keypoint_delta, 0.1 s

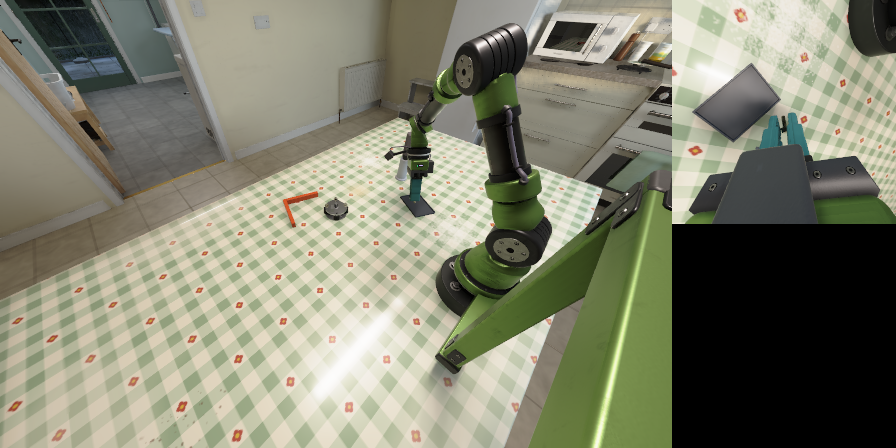R 259 474 575, 5 92 -39, -17 -38 -91, 13. Camera 547, 0 73 69, 100 0 0

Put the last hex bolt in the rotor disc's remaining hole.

R493497496493497494504508517
